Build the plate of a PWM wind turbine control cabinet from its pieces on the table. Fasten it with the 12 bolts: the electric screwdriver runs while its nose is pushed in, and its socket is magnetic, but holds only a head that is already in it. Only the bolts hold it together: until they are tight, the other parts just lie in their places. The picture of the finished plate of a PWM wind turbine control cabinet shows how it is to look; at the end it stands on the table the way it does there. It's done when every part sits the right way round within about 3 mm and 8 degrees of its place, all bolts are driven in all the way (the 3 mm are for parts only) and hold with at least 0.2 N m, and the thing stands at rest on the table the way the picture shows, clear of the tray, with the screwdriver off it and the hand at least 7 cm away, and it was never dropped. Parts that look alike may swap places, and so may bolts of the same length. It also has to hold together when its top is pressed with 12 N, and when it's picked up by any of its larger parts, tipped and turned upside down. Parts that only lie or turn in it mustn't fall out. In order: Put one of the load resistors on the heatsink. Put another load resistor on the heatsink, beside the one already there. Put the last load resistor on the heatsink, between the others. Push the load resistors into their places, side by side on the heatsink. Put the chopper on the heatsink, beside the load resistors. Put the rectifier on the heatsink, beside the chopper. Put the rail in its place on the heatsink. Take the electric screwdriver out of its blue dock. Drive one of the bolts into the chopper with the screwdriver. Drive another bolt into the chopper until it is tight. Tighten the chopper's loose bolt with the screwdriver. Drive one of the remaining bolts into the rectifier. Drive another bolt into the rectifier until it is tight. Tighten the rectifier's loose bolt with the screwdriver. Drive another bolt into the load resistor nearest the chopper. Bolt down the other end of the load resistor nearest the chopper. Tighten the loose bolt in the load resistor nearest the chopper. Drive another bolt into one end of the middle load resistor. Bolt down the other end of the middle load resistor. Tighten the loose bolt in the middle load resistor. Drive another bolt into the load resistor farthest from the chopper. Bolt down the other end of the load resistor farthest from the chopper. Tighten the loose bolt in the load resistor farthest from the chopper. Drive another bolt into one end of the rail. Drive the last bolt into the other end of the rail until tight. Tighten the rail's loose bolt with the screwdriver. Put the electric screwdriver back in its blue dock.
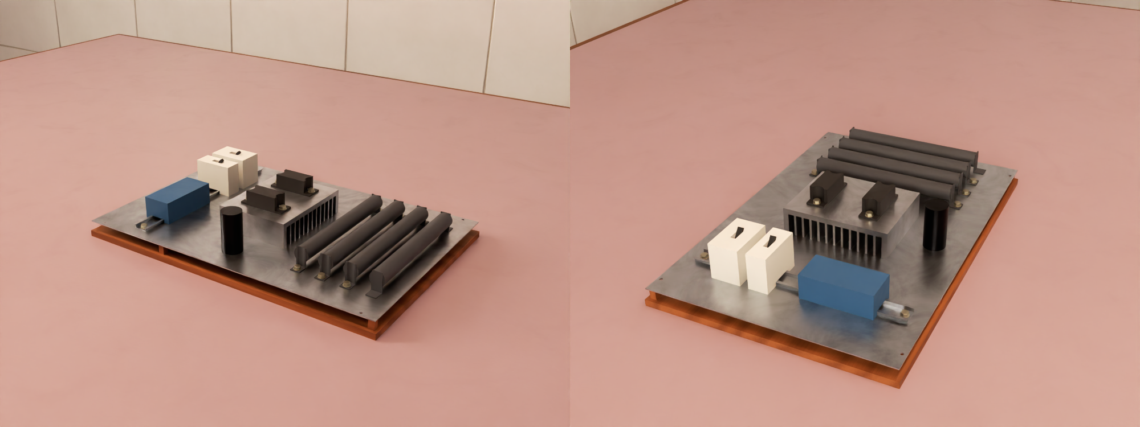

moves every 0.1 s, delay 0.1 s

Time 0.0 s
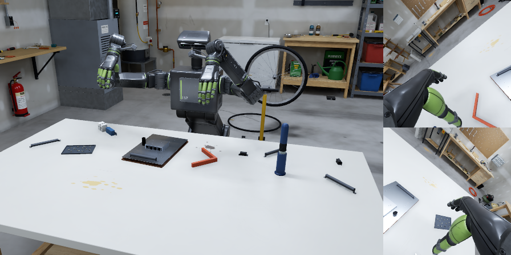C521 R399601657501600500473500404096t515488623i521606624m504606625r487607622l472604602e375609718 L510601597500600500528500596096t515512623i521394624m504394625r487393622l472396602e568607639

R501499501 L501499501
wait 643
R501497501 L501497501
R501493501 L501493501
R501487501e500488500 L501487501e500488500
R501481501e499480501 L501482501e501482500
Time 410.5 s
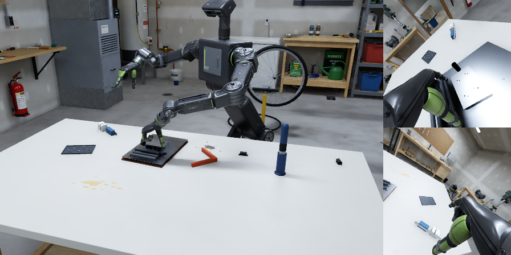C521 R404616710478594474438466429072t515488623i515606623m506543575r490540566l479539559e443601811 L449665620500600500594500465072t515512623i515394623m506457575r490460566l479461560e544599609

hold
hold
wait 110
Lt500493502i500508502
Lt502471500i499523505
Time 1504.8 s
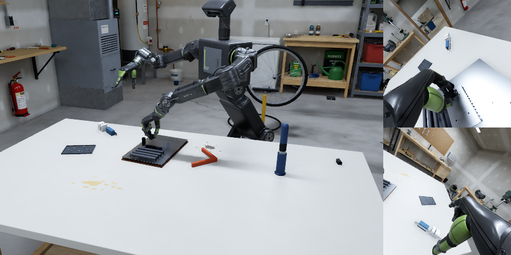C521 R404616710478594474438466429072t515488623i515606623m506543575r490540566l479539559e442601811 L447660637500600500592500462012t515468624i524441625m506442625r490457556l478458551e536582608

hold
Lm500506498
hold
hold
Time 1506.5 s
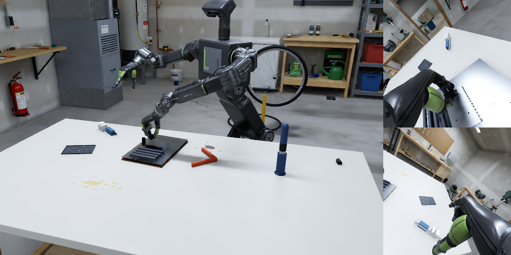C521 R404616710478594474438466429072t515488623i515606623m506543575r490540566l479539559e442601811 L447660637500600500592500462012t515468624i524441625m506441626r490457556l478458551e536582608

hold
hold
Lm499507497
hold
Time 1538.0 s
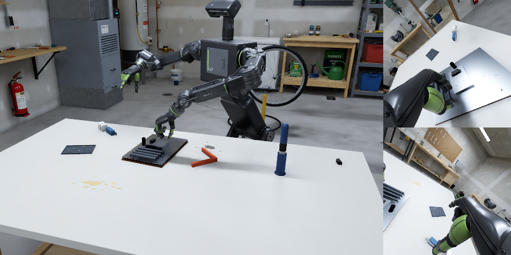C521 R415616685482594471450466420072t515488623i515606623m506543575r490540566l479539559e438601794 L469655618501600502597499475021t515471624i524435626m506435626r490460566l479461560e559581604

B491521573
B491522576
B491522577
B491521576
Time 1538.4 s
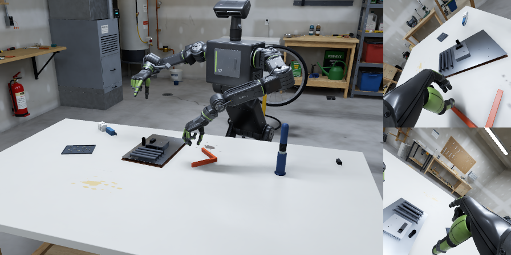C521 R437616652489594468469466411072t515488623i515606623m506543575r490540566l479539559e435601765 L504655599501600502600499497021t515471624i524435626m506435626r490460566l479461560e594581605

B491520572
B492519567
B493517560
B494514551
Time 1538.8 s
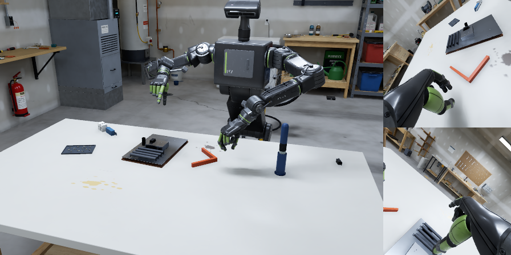C521 R465616626496594466488466407072t515488623i515606623m506543575r490540566l479539559e439601735 L541655589500600502598499519021t515471624i524435626m506435626r490460566l479461560e628581614

B496512540
B497509529
B498505517
hold
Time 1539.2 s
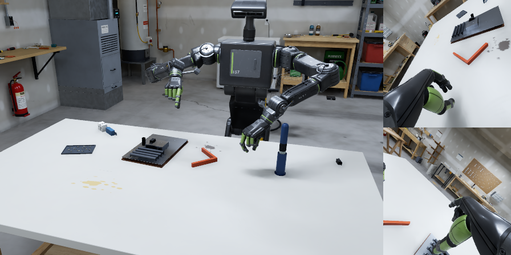C521 R481616615500594466499466406072t515488623i515606623m506543575r490540566l479539559e444601718 L562655586500600502596499529021t515471624i524435626m506435626r490460566l479461560e647581622

hold
hold
hold
hold
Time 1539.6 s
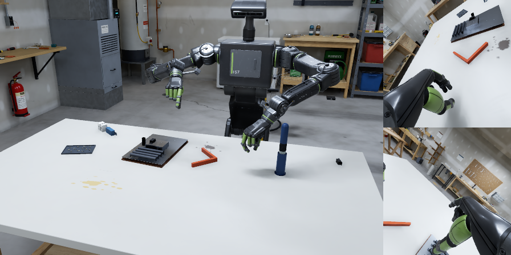C521 R481616615500594466499466406072t515488623i515606623m506543575r490540566l479539559e445601717 L561655587500600502595499530021t515471624i524435626m506435626r490460566l479461560e649581623

hold
hold
hold
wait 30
L501496501t500501500i500499500
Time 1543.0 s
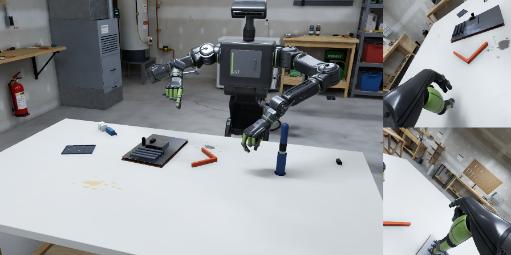C521 R481616615500594466499466406072t515488623i515606623m506543575r490540566l479539559e445601717 L562655586500600502595499530021t515471624i524435626m506435626r490460566l479461560e649581623

L504487502
L509475502500501500500t500502500i500498500m500499500
L516466503500502500500
L522461503500503500500t500503500i500497500m500497500
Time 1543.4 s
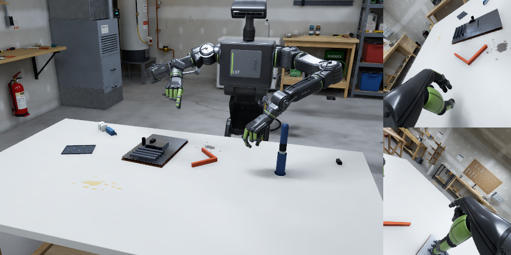C521 R481616615500594466499466406072t515488623i515606623m506543575r490540566l479539559e445601717 L564648587500600502596499529024t515473624i524434626m506434626r490460566l479461560e651578624

L527459504500504500500t500502500e525483511
Re500501499 L530459505500504500500t500503500i500497500m500496500
L530459505500504500500e525486514
L532463506501504500500t500503500i500497500m500497500
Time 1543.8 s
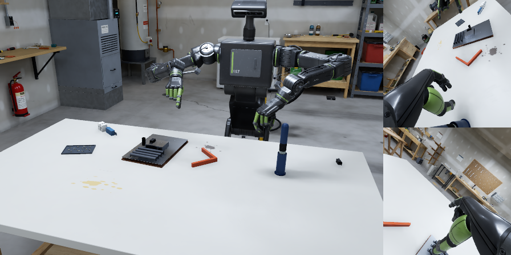C521 R481616615500594466499466406072t515488623i515606623m506543575r490540566l479539559e445601717 L576631589500600501597500524030t515476624i524431626m506430626r490460566l479461560e663571629

L536465506500504500500
L541474507500504500500t500502500
L546482507500504500500
L550491506500504499500
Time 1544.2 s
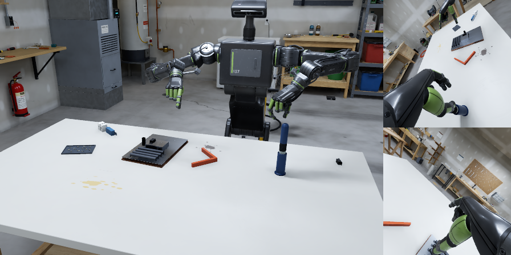C521 R481616615500594466499466406072t515488623i515606623m506543575r490540566l479539559e445601717 L592617591499600501598500518035t515478624i524428626m506428626r490460566l479461560e674568637

L551498506500504499500
L550502506501503500500
L550504506501503500500
L550505507500504500500
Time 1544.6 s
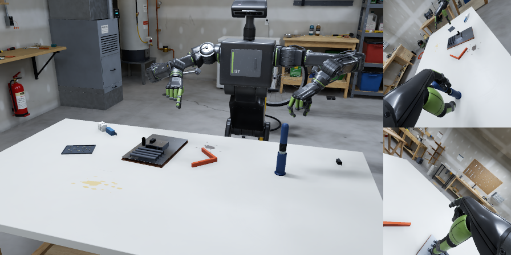C521 R481616615500594466499466406072t515488623i515606623m506543575r490540566l479539559e445601717 L614617594500600501599500513035t515478624i524428626m506428626r490460566l479461560e686571649

L550508507500504500500
L549511507500503499500
L545517506500503499500
L542524506500504500500
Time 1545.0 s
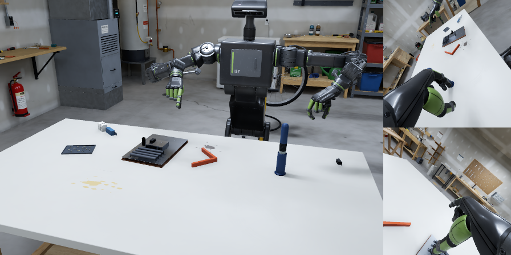C521 R481616615500594466499466406072t515488623i515606623m506543575r490540566l479539559e445601717 L635621596500600500600500507035t515478624i524428626m506428626r490460566l479461560e694573660

L538532506500504500500
L533537506500503499500
L529540506500503499500
L527541506500504500500
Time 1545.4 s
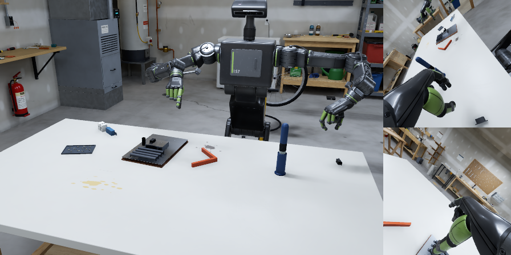C521 R481616615500594466499466406072t515488623i515606623m506543575r490540566l479539559e445601717 L651636599500600500600500502035t515478624i524428626m506428626r490460566l479461560e696575665

L526542505499504500500
L525542504499503500500
L522538504500503500500
L517534503e494506489
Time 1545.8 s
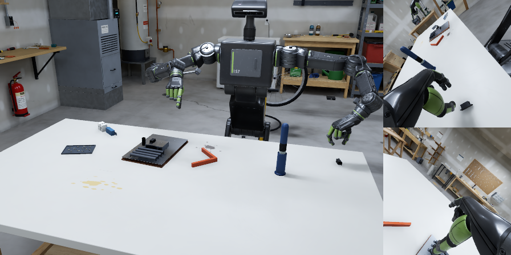C521 R481616615500594466499466406072t515488623i515606623m506543575r490540566l479539559e445601717 L663655601499600500600501497035t515478624i524428626m506428626r490460566l479461560e696578664

L510528502499502499500
L505521501499501499500
L502511501
L500502501
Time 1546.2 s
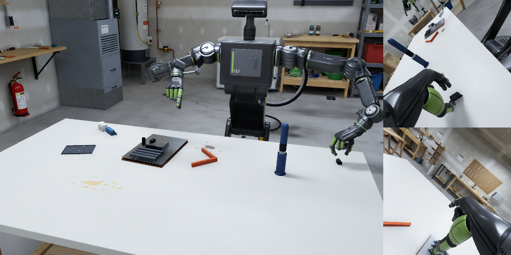C521 R482616615500594466499466406072t515488623i515606623m506543575r490540566l479539559e445600717 L667667601500600500600500495035t515478624i524428626m506428626r490460566l479461560e693581660

hold
hold
hold
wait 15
L500503500
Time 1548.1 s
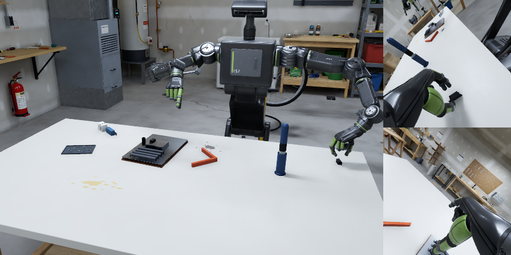C521 R482616615500594466499466406072t515488623i515606623m506543575r490540566l479539559e445600717 L667667601500600500600500495035t515478624i524428626m506428626r490460566l479461560e693581660

L502512500
L503516500
L503514500
L501509500
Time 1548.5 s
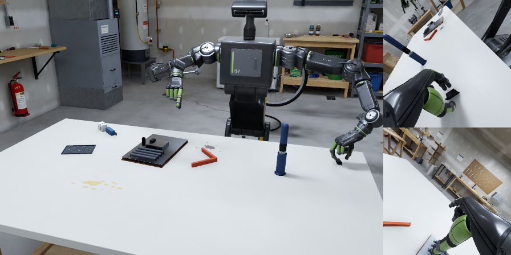C521 R481616615500594466499466406072t515488623i515606623m506543575r490540566l479539559e445600717 L668672601500600500600500495035t515478624i524428626m506428626r490460566l479461560e692583658

L500506500
L500504501
L502501501
L503498500
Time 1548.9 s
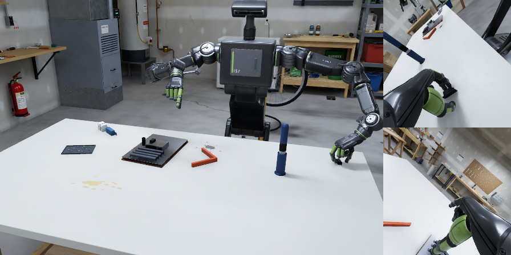C521 R482616615500594466499466406072t515488623i515606623m506543575r490540566l479539559e445600717 L669676600500600500600500495035t515478624i524428626m506428626r490460566l479461560e690585656

L504495500
L504494501
L505494501
L505495501
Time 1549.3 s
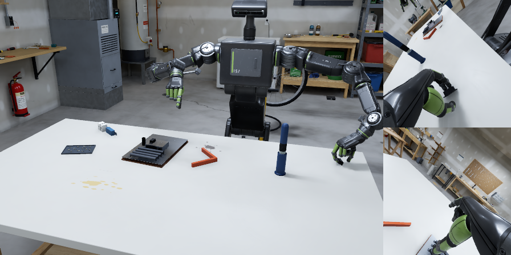C521 R482616615500594466499466406072t515488623i515606623m506543575r490540566l479539559e445600717 L670674600500600500600500495035t515478624i524428626m506428626r490460566l479461560e691585657

L505496501
L504497500
L505497500
L505497500
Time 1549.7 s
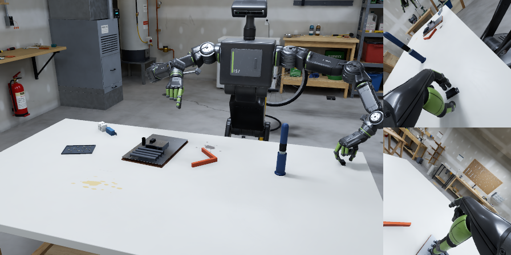C521 R481616615500594466499466406072t515488623i515606623m506543575r490540566l479539559e445600717 L673673600500600500600500495035t515478624i524428626m506428626r490460566l479461560e691585657

L505497501
L504496501
L504494500
L502492500
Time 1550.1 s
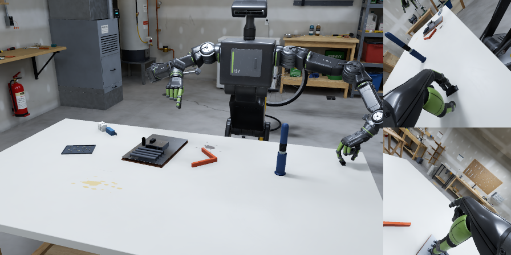C521 R482616615500594466499466406072t515488623i515606623m506543575r490540566l479539559e445600717 L675672600500600500600500495035t515478624i524428626m506428626r490460566l479461560e691585657

L500489501
L499490501
L499494501
hold
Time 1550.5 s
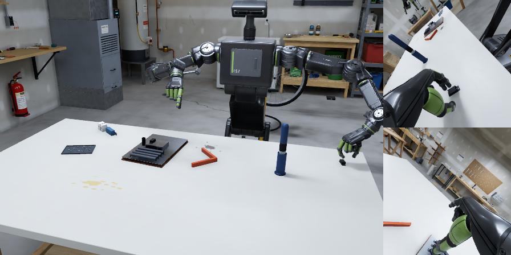C521 R482616615500594466499466406072t515488623i515606623m506543575r490540566l479539559e445600717 L675669600500600500600500495035t515478624i524428626m506428626r490460566l479461560e692583658

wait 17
L498499501
L493503502500501500500
L488507503
L489510502500501500500
